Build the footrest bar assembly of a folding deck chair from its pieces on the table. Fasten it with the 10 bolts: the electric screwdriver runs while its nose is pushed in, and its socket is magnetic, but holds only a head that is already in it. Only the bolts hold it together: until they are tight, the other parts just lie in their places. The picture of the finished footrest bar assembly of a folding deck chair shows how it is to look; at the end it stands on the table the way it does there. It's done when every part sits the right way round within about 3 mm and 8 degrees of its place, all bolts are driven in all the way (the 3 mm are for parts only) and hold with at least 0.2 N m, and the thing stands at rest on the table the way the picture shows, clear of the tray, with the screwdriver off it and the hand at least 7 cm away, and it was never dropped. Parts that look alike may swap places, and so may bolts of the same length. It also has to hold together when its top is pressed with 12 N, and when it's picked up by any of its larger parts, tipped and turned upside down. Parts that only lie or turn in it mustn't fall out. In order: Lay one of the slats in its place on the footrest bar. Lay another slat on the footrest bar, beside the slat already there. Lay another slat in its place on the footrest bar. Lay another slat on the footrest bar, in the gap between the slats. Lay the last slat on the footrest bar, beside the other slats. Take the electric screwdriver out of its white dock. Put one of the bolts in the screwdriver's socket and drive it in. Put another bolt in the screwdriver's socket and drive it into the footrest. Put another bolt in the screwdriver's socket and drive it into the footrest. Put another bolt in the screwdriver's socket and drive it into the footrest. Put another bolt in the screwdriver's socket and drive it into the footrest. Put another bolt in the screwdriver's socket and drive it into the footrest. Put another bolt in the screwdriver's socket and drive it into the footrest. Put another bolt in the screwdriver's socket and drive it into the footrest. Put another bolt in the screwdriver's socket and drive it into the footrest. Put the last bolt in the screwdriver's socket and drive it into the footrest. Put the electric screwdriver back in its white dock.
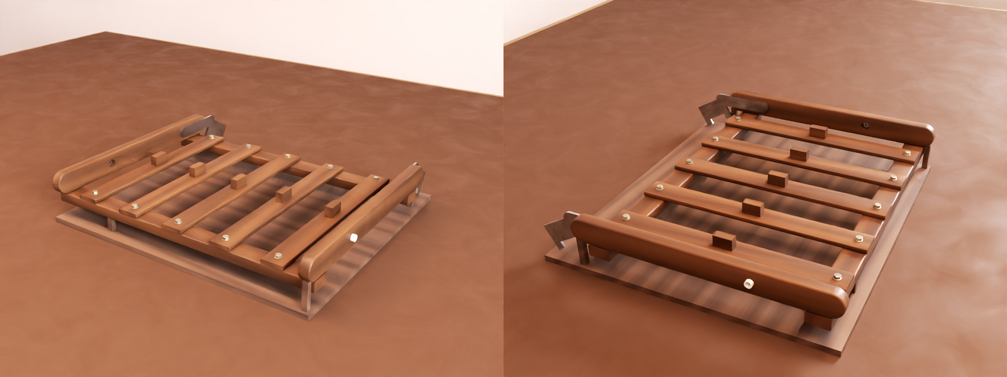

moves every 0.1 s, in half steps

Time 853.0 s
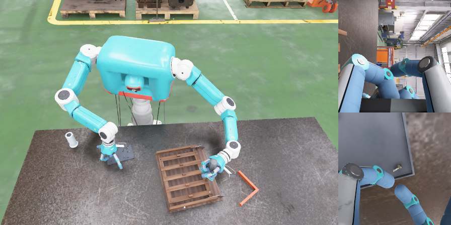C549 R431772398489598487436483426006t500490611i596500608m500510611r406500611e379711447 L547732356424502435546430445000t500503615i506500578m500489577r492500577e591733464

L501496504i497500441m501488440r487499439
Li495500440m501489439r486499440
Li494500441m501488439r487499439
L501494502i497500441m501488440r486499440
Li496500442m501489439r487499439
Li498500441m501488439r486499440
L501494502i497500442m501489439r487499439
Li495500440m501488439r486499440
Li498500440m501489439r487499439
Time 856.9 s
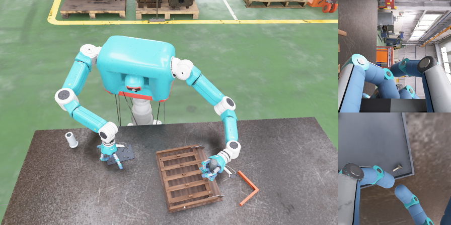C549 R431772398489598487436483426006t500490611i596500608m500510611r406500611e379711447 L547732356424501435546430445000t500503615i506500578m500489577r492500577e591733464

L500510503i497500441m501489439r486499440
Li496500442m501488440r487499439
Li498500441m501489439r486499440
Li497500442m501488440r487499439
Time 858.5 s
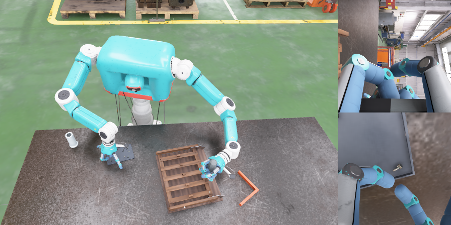C549 R431772398489598487436483426006t500490611i596500608m500510611r406500611e379711447 L547733356424502435546430445000t500503615i506500578m500489577r492500577e590733463

Li495500440m501489439r486499440
L502506503i494500441m501489439r487499439
Li497500441m501488440r486499440
Li496500442m501488439r487498439
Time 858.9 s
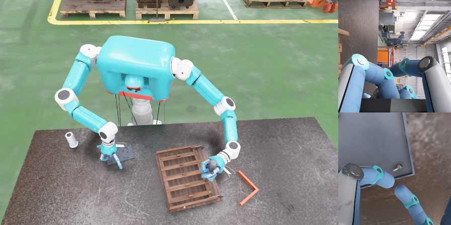C549 R431772398489598487436483426006t500490611i596500608m500510611r406500611e379711447 L547733356424502435546430445000t500503615i506500578m500489577r492500577e590733464

Li498500441m501488440r486499440
L502508503i497500442m501488439r487498439
Li495500440m501489439r486499440
Li498500440m501489439r487498439
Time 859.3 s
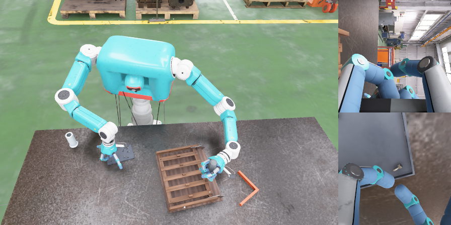C549 R431772398489598487436483426006t500490611i596500608m500510611r406500611e379711447 L547733356424502435546430445000t500503615i506500578m500489577r492500577e590733464

Li497500441m501488440r486499440
L501508502i495500440m501489439r487498439
Li494500441m501488439r486499440
Li497500441m501489439r487498439
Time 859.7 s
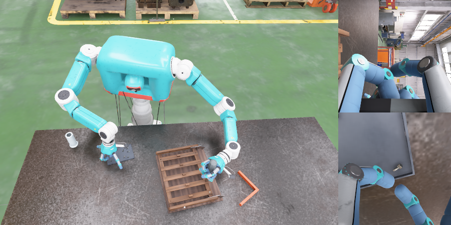C549 R431772398489598487436483426006t500490611i596500608m500510611r406500611e379711447 L547733356424502435546430445000t500503615i506500578m500489577r492500577e590733463

Li496500442m501488440r486499440
Li498500441m501488439r487498439
Li497500442m501489439r486499440
Li495500440m501488440r487498439
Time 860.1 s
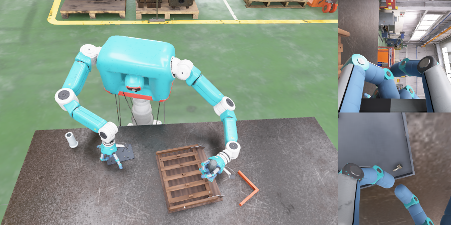C549 R431772398489598487436483426006t500490611i596500608m500510611r406500611e379711447 L547733356424502435546430445000t500503615i506500578m500489577r492500577e590733463

Li498500440m501488439r486499440
L502508503i497500441m501489439r487498439
Li495500440m501489439r486499440
Li494500441m501488440r487498439
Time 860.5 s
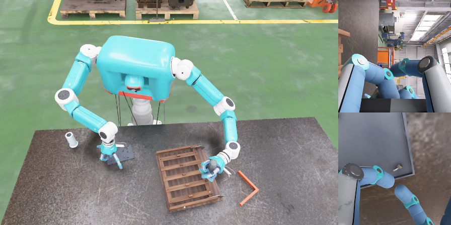C549 R431772398489598487436483426006t500490611i596500608m500510611r406500611e379711447 L547734356425502434546430445000t500503615i506500578m500489577r492500577e590734464

Li497500441m501489439r486499440
Li496500442m501488439r487498439
Li498500441m501488440r486499440
Li497500442m501489439r487498439
Li495500440m501488439r486499440
Li498500440m501489439r487498439
Li497500441m501488440r486499440
Li495500440m501489439r487498439
Li494500441m501488439r486499440
Li497500441m501489439r487498439
Li496500442m501488439r486499440
Li498500441m501488440r487498439
Li497500442m501489439r486499440
Li495500440m501488439r487498439
Li498500440m501489439r486499440
Li497500441m501488440r487498439
Li495500440m501489439r486499440
Li494500441m501488439r487498439
Li497500441m501488440r486499440
Li496500442m501489439r487498439
Li498500441m501488439r486499440
Li497500442m501489439r487498439
Li495500440m501488439r486499440
Li498500440m501488440r487498439
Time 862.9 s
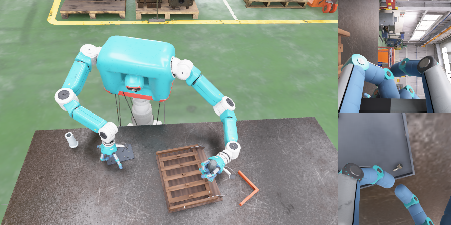C549 R431772398489598487436483426006t500490611i596500608m500510611r406500611e379711447 L547734356424502435546430445000t500503615i506500578m500489577r492500577e590734464

Li497500441m501489439r486499440
Li495500440m501488439r487498439
Li494500441m501489439r486499440
Li497500441m501488439r487498439
Li496500442m501488440r486499440
Li498500441m501489439r487498439
Li497500442m501488439r486499440
Li495500440m501489439r487498439
L500506503i498500440m501488440r486499440
L500502503i497500441m501488439r487498439
L501500502501500502500i495500440m501488440r486499440
L503498498503500505500i494500441m501488439r487498439
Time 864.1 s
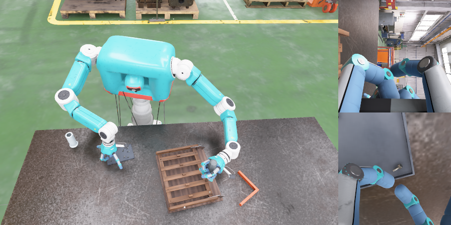C549 R431772398489598487436483426006t500490611i596500608m500510611r406500611e379711447 L547733356424502435546431445000t500503615i506500578m500489577r492500577e590733464

L508496494507500507500i497500441m501489439r486499440
L511498488511500509500i496500442m501489439r487498439
L515500482512500511500i498500441m501488439r486499440
L517500483514500512500i497500442m501489439r487498439
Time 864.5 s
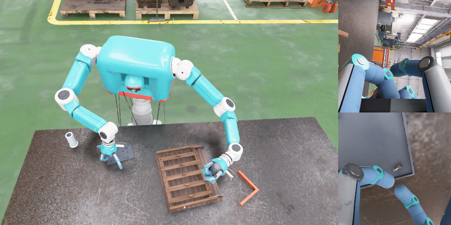C549 R431772398489598487436483426006t500490611i596500608m500510611r406500611e379711447 L550733353424502435551439439000t500503615i506500578m500489577r492500577e589732461

L516500484514500512500i495500440m501488440r486499440
L516502484515500511500i498500440m501488439r487498439
L516504484515500511500i497500441m501489439r486499440
L516504484514500512500i495500440m501489439r487498439
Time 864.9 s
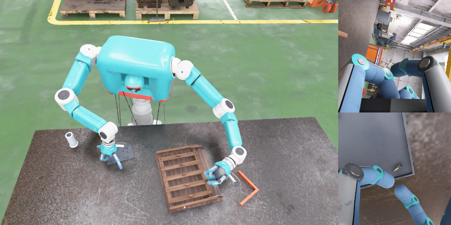C549 R431772398489598487436483426006t500490611i596500608m500510611r406500611e379711447 L554734349424502435556451433000t500503615i506500578m500489577r492500577e587730457

L515498487512500511500i494500441m501488439r486499440
L510484490510502508500i497500441m501489439r487498439
L508470494505500504500i496500442m501488440r486499440
L506458501501500502500i498500441m501489439r487498439
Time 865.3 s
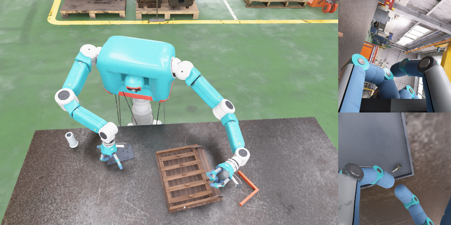C549 R431772398488598487436483425006t500490611i596500608m500510611r406500611e379711447 L556731347424502435559459430000t500503615i506500578m500489577r492500577e586728454

L502466506i497500442m502489439r486499440
L501480504i495500440m501488440r487498439
Li498500440m501488439r486499440
Li497500441m502489439r487498439
Li495500440m502489439r486499440
Li494500441m501488440r487498439
Li497500441m501488439r486499440
Li496500442m502489439r487498439
Li498500441m502489439r486499440
Li497500442m501488440r487498439
Li495500440m501488439r486499440
Li498500440m502489439r487498439
